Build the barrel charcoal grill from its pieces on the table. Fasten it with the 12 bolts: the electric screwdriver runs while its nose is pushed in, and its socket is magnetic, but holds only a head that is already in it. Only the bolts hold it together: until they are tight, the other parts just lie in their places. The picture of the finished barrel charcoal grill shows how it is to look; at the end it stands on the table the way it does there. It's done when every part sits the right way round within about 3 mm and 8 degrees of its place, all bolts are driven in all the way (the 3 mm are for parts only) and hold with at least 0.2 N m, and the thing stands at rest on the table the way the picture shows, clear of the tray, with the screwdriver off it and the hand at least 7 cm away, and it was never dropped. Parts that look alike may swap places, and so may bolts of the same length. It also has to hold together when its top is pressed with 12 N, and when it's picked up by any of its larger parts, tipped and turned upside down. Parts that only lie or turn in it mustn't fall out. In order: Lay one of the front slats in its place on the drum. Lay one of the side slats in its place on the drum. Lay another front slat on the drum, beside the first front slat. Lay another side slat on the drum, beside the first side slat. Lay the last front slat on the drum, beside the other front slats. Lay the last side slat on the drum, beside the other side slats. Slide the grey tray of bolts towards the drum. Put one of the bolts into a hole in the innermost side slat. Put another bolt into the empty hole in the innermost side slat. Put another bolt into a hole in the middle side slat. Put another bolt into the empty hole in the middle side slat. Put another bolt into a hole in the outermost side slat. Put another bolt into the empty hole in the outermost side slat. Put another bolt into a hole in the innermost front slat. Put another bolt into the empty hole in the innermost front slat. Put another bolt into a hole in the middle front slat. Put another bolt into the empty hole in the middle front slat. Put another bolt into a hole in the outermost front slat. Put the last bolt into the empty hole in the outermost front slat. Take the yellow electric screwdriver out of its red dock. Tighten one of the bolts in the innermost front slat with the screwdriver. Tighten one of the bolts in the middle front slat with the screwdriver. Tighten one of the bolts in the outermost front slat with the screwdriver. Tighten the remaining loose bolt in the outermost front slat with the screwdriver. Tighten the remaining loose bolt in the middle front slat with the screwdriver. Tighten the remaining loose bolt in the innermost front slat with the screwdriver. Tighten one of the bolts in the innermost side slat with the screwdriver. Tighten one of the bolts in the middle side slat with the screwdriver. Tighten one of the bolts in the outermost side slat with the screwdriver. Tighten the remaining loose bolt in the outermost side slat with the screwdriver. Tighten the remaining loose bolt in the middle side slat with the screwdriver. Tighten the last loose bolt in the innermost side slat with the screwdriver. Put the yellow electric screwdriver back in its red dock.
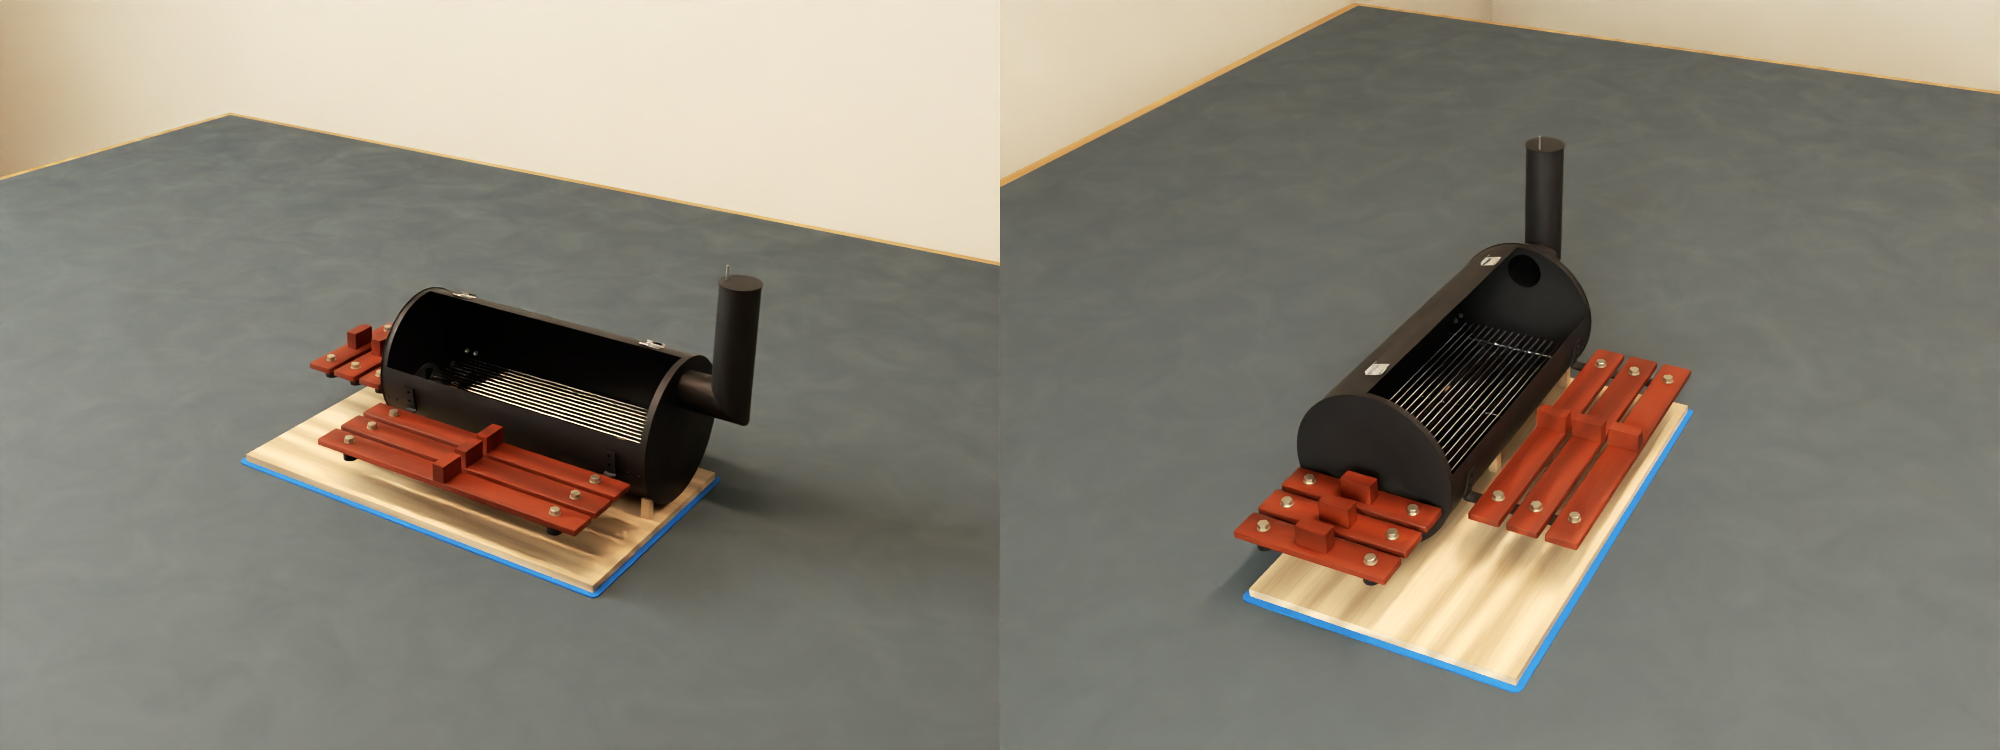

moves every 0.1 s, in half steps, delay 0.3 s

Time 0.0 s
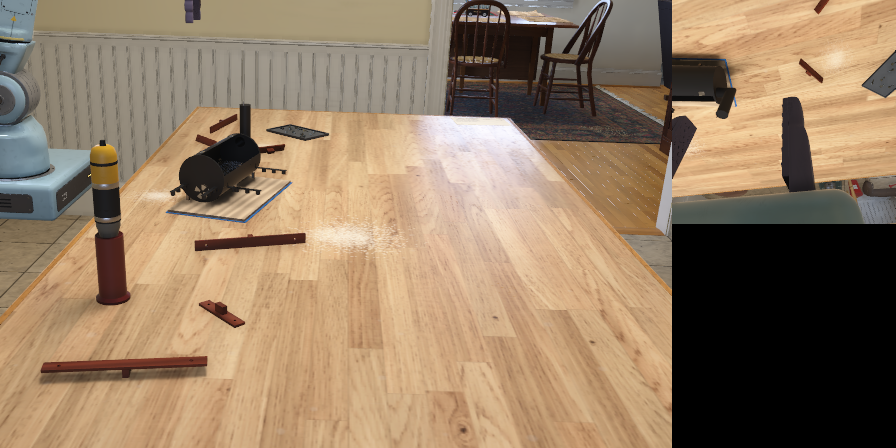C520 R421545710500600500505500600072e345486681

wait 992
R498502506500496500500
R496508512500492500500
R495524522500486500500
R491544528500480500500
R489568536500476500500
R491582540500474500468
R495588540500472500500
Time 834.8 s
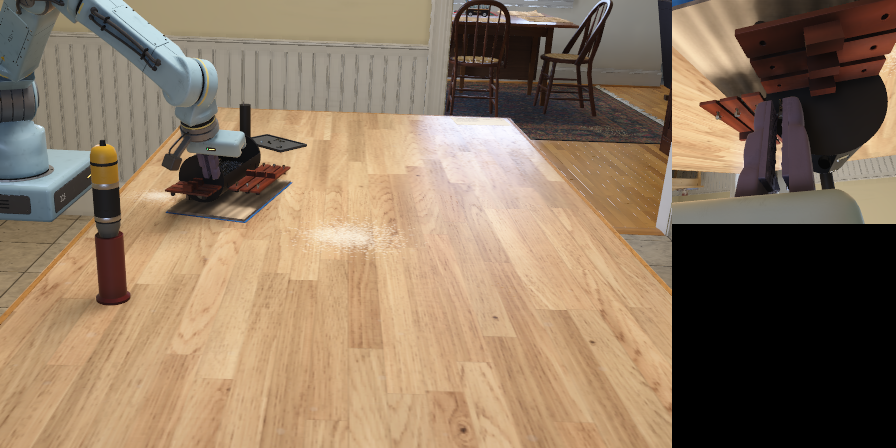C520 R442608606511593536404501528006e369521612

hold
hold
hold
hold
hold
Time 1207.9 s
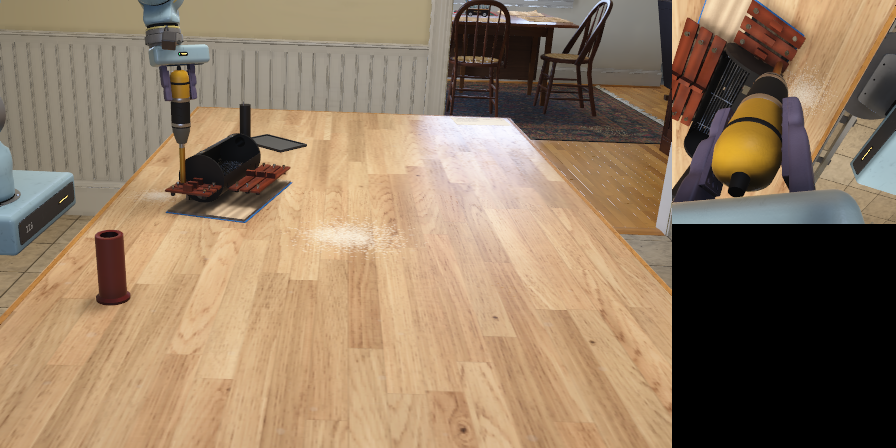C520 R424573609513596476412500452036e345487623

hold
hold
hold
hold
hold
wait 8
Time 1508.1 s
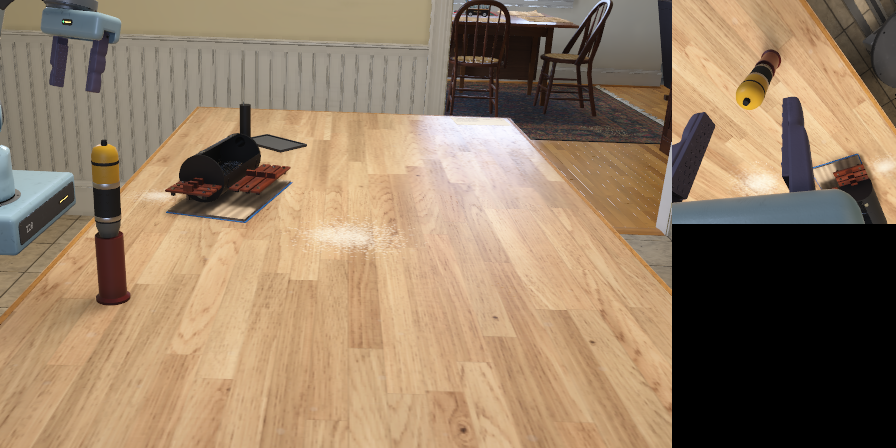C520 R406549508486596477415500552056e359503581

done
